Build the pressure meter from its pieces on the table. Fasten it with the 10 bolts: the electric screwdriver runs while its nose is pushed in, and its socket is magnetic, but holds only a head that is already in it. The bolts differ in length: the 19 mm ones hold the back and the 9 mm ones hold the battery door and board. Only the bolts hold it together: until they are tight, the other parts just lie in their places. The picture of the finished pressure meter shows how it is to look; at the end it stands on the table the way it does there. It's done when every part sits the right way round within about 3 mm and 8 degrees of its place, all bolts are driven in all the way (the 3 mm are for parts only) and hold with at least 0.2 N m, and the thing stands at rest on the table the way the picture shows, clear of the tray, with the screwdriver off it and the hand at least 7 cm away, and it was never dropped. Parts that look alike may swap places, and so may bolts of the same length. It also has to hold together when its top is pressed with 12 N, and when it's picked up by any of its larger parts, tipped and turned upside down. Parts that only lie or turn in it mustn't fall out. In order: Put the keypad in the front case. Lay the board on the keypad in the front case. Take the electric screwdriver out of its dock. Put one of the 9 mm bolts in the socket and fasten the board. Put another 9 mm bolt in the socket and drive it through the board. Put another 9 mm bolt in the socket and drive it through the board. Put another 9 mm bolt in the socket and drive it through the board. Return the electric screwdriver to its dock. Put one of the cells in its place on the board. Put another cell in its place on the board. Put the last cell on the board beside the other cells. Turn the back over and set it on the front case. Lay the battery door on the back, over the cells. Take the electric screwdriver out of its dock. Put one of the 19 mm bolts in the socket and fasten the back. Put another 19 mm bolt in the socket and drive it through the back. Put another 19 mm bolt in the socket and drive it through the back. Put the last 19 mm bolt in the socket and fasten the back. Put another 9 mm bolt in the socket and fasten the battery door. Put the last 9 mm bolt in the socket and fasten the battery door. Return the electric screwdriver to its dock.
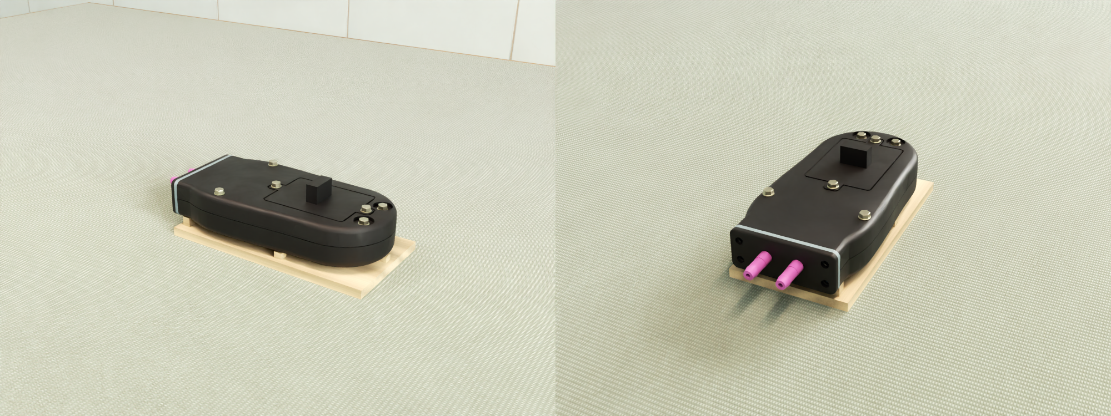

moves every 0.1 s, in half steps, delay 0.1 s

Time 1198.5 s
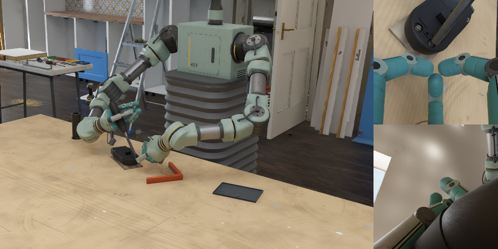C517 R453620682579451462546506589024t500527635i509509653m483510656e418625771 L463664675447556563485420559007t500512633i510494632m490494633e562619658

R494468509t504508493i500498500m501495499
Rt504508493m501495499
R499488504t504508493i500498500m498496499
Rt504508493i501498501m500495499
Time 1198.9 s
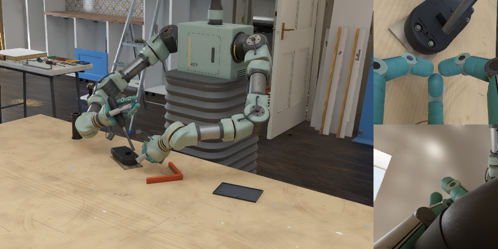C517 R452616683578451462546506589024t500527635i510510654m484510656e416624773 L463664675447557563485420559007t500512633i510494632m490494633e562619658

Rt504508493i501498501m501494499
Rt504508493i503499501
Rt504508493
Rt504508493
Rt504508493
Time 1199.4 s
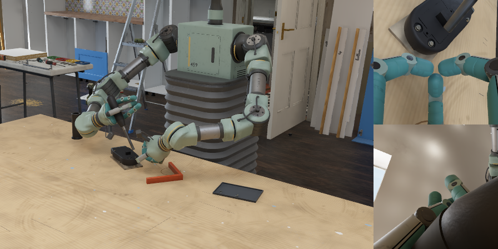C517 R452616683578451462546506589027t500527635i514514656m485508655e416624773 L463664675447556563485420559007t500512633i510494632m490494633e562619658

Rt504508493i499496499
Rt504508493i498496499
Rt504508493
Rt504508493i499496500
Rt504508493
Rt504508493i498495499m501496499
Rt504508493
Rt504508493
Rt504508493
Rt504508493
Rt504508493
Rt504508493
Rt504508493m500497500
Rt504508493
Rt504508493m499498500
Rt504508493
Rt504508493
Rt504508493m499497500
Rt504508493
Rt504508493
Rt504508493
Rt504508493
Rt504508493
Rt504508493
Rt504508493i501496500m501496499
Rt504508493
Rt504508493m501496500
Rt504508493m500496500
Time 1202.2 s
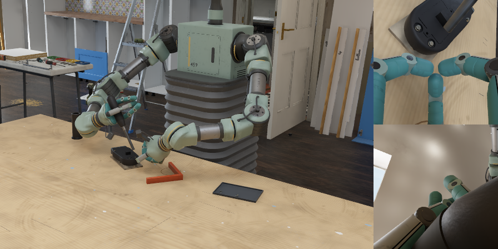C517 R452616683578451462546506589026t500527635i514512656m485508656e416624773 L463664675447556563485420559007t500512633i510494632m490494633e562619658

Rt504508493i499496500
Rt504508493m501495499
Rt504509493
Rt504509493i499496499m502494499
Rt504510491i497495499m500495499
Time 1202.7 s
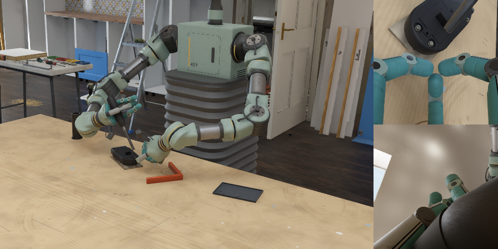C517 R452616683578451462546506589026t500523638i516514656m484509656e416624773 L463664675447556563485420559007t500512633i510494632m490494633e562619658

Rt504510490i496494499m502494499
Rt504510491i497494499m500495499
Rt504509492m501494498
Rt504509493m500495499
Rt504510492i498494499m501495498
Rt504509492m499496498
Rt504510491i499495499m498496498
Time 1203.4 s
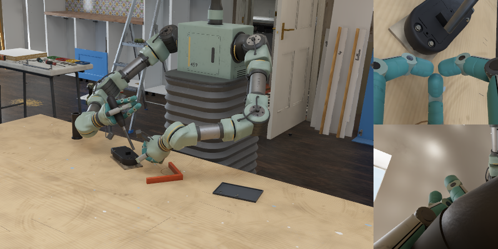C517 R452616683578451462546506589025t500525636i513513656m485508656e416624773 L463664675447556563485420559007t500512633i510494632m490494633e562619658

Rt504510491i500495499
Rt504509492m498496498
Rt504508493i499495498m495498500
Rt504508493m494500501
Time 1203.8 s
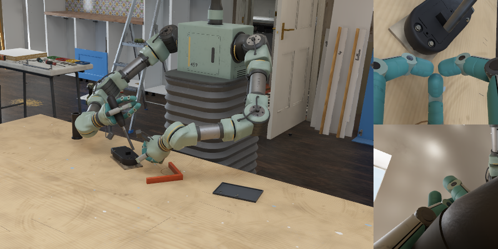C517 R452616683578451462546506589023t500527634i512512655m486506653e416624773 L463664675447556563485420559007t500512633i510494632m490494633e562619658

Rt504508493i499495498m493501502
Rt504508493i501497500m499497500
Rt504508493i503499501m502496500
Rt504508493
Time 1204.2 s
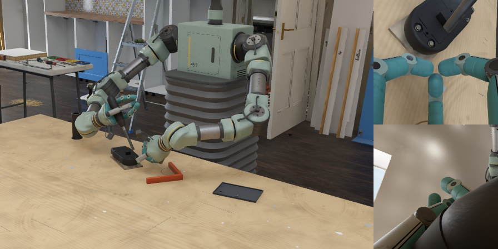C517 R452616683578451462546506589024t500527635i511510654m483507654e416624773 L463664675447556563485420559007t500512633i510494632m490494633e562619658

Rt504508493m497500501
Rt504508493m499499500
Rt504508493
Rt504508493m503496499
Rt504508493i501499501
Rt504508493m500498500
Rt504508493i499498500m500497500
Rt504508493
Rt504508493
Rt504508493m502496500
Rt504508493m503495499
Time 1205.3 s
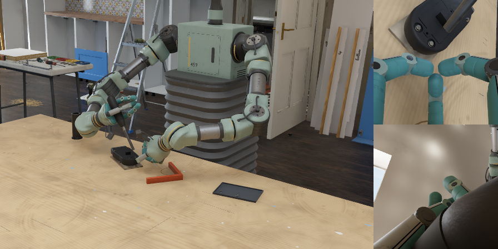C517 R452616683578451462546506589026t500527635i512512655m484508655e416624773 L463664675447556563485420559007t500512633i510494632m490494633e562619658

Rt504508493m503496499
Rt504509493
Rt504509493
Rt504509492
Rt504510491
Rt504510491
Rt504510492i500496500m500495500
Rt504509492
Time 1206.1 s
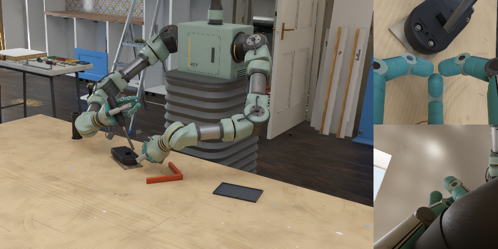C517 R452616683578451462546506589025t500525637i513513655m484509656e416624773 L463664675447556563485420559007t500512633i510494632m490494633e562619658

Rt504510491i500496500
Rt504510491m504493498
Rt505509492m506492498
Rt504509492m504493498
Rt504508493
